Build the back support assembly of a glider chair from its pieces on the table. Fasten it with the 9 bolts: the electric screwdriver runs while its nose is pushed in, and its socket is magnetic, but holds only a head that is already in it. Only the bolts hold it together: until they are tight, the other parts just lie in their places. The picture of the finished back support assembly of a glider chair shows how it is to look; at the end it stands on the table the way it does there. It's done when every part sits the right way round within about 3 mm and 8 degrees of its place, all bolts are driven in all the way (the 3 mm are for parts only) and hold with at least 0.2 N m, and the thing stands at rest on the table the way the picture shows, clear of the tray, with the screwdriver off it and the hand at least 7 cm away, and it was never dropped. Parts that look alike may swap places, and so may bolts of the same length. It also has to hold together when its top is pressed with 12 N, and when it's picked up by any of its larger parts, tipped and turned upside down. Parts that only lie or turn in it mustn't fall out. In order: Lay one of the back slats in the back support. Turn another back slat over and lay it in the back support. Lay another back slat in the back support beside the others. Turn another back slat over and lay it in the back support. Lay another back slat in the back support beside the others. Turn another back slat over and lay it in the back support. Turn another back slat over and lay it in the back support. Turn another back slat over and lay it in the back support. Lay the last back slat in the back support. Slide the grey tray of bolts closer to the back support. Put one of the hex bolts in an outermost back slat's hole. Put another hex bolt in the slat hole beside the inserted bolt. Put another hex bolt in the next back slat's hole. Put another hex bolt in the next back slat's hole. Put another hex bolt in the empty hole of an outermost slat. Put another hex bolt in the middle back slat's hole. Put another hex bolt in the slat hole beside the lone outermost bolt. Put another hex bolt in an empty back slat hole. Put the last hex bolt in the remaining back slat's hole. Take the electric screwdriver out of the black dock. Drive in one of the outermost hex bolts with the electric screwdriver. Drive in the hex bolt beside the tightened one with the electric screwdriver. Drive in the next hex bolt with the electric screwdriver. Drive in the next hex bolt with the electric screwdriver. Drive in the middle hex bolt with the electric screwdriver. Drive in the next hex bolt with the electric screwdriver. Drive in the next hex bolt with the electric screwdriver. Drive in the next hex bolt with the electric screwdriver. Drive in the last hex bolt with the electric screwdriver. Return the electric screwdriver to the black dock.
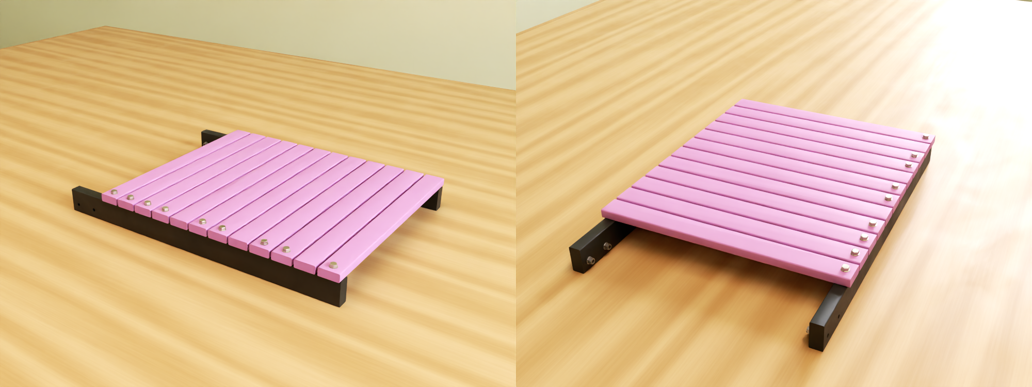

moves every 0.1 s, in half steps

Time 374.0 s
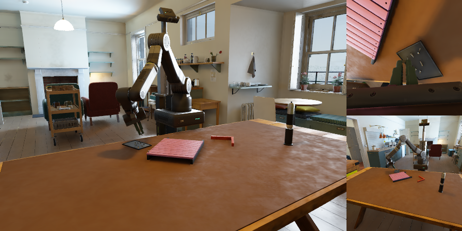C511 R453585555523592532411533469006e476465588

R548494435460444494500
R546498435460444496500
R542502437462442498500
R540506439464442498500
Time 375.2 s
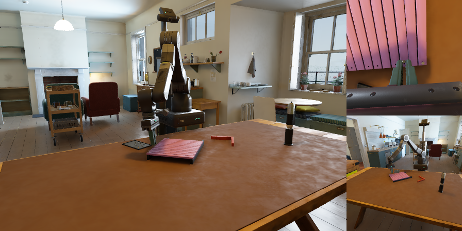C511 R470592529511599497471500404006e491463585

hold
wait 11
R498500502
R492506504
R490510505
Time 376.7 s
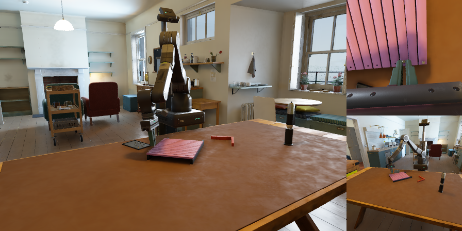C511 R469593529511599497471500404006e491464585

R494506504
R498502502
hold
R500498502
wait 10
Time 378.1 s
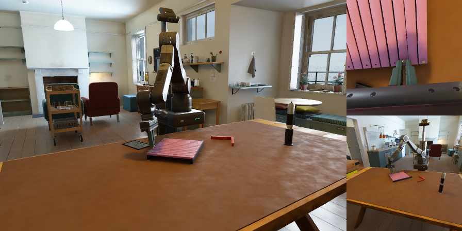C511 R468594529511599497471500404006e490464584

R496500504
R492504504
R492504504
R496504502
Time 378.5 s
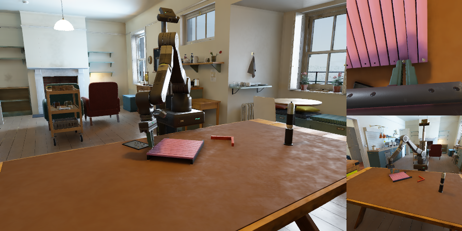C511 R467595529511599497471500404006e489465584

hold
R500502504
hold
R500502504
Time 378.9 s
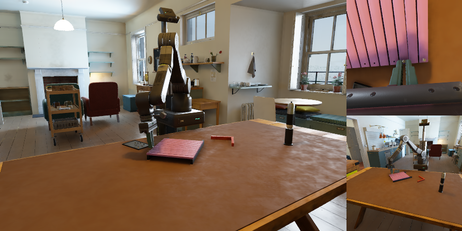C511 R467595529511599497471500404006e489465584

R502500502
R502500502
R502500502498500496500
R502500502498500492500
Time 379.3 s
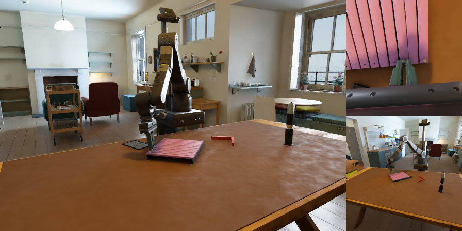C511 R467596529512599496471500404006e489466583

R500500502495500484500
R498498502493500480500
R498500504493500478500
R498498504493498476500
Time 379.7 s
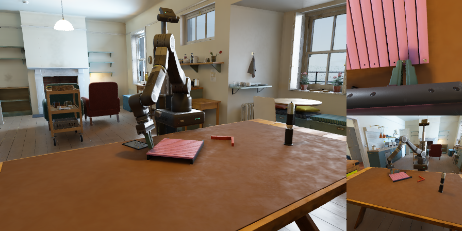C511 R467596530525597492471500404006e483467584

R498498502493500476500
R498500504493500478500
R498502504495500480500
R498500504495500484500
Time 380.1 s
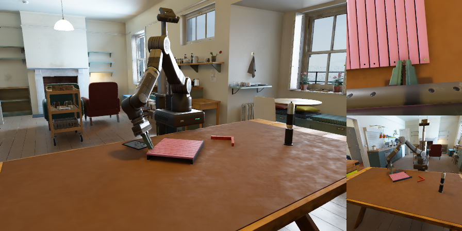C511 R466597530542590488471500404006e476469584

hold
hold
hold
hold
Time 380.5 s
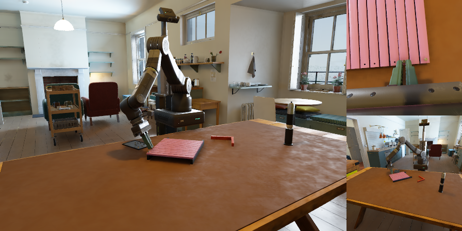C511 R466597530543589487471500404006e475470585

hold
hold
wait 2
R500498502500500500514
R500498502500500500506
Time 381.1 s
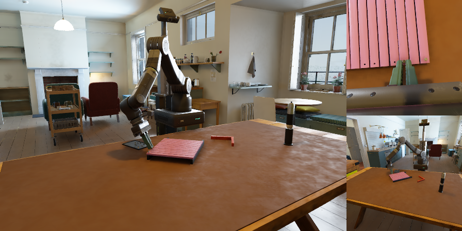C511 R466597530543589487471500404006e475470585

hold
hold
hold
hold
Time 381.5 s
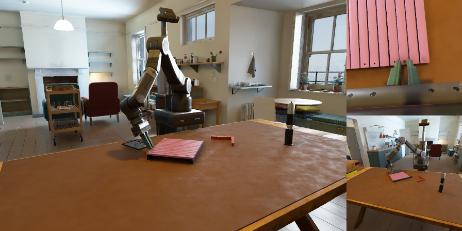C511 R466597530543589487471500404012e475470585

hold
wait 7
R500490506500502500500
R497480510502506498507
R493476516508522496500
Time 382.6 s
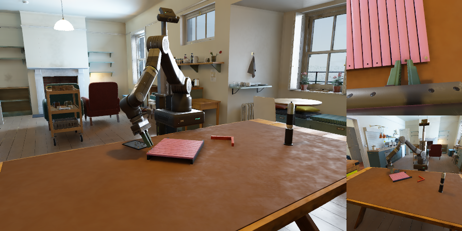C511 R466594531544589486468501405012e475469586

R489482521515538489500
R484488527521550485500
R478492533525558482500
R480494537527560480500
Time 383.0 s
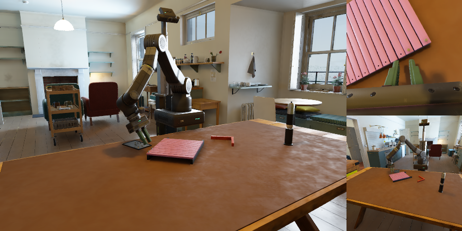C511 R462592537548586483436521426019e471466590

R480498539527560478500
R478500539529560478500
R478500539529560478500
R478500539529560478500
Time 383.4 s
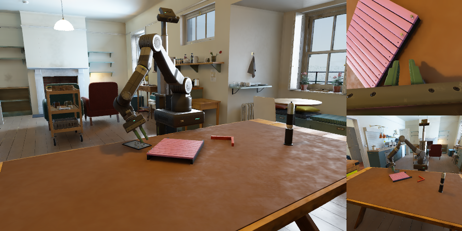C511 R457592545553582478417545468019e464465594

R478500539531558476500
R478500537531558476500
R478502539531558476500
R478502537528558474500
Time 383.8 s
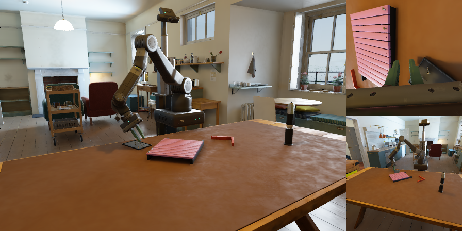C511 R452593553556578472423561516019e457465598

R478502535528556472500
R478502535530556472500
R476502536530556472500
R476504536530556470500
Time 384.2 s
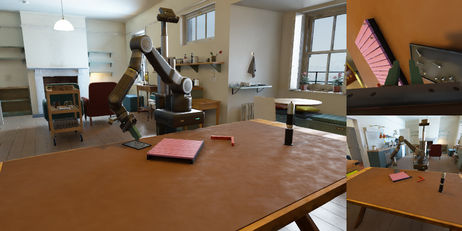C511 R447594561558573464453566558019e450466604

R478504535530556470500
R480504535530554468500
R482504533528554468500
R484506531528554466500
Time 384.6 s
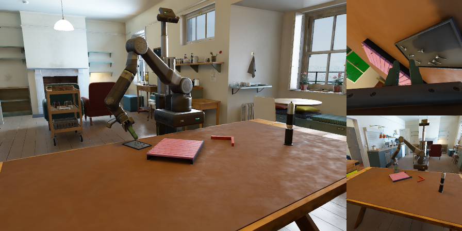C511 R442595568558568455497557582019e442467609

R484506529530554466500
R481506525530552464500
R483504523528550462500
R485506521528548462500
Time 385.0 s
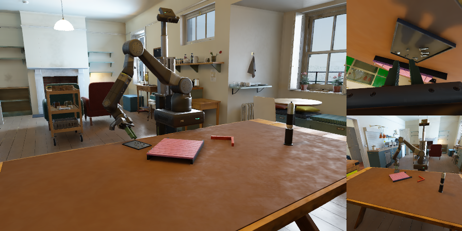C511 R439596573557562447543532584019e436470615

R489506517526548462500
R493506512522540467500
R494504508518532473500
R496502504515524479500
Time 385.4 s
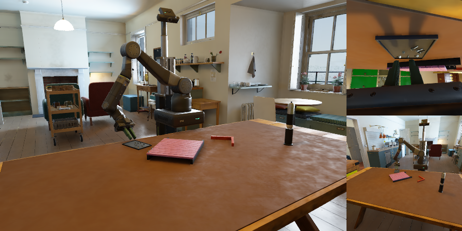C511 R437597576555558440570506571019e432472618

R500502502509516485500
R502502500506508494500
R502500500502502498500
hold
hold
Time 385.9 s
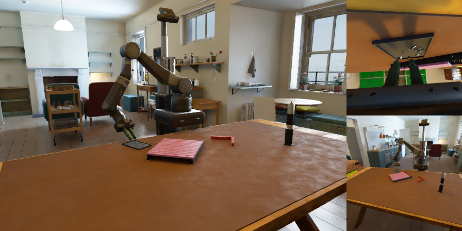C511 R437598576555558440574500568019e431473619

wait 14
R502500500500500500494
R506504496
R511508491
R515510485500498500504
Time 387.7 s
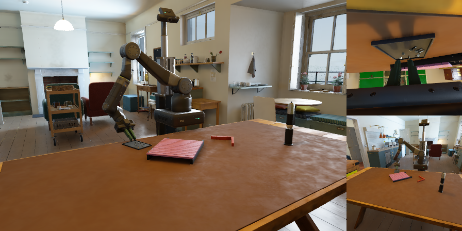C511 R437599575555558440574500568013e431474618

R515512483500496500500
R513514485500496502500
R511514489
R508512494500498500500
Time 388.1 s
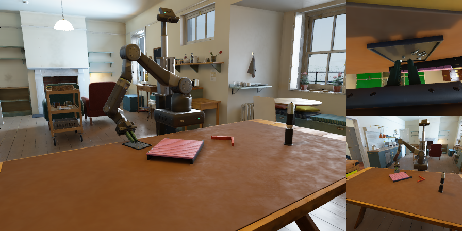C511 R440602572556558441572501569013e432476614

R506510498
R504506498
R504504498
R504504500
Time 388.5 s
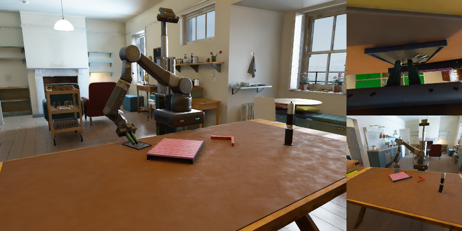C511 R441603571557558441572500570013e431478613

R502504500
hold
hold
R502500502500500500496
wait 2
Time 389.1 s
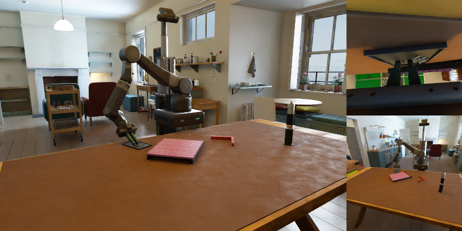C511 R441604571557557441572500570013e431479613

R502500500500500502505
hold
hold
R502500500500500500492
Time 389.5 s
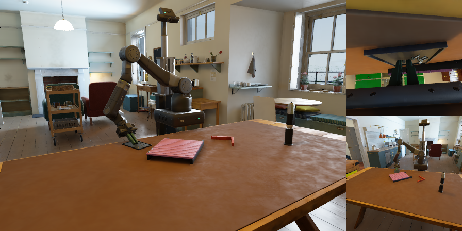C511 R441604571557558441572501570007e431478613

hold
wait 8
R502492500
R504478498498500502500
R506466496495490510500
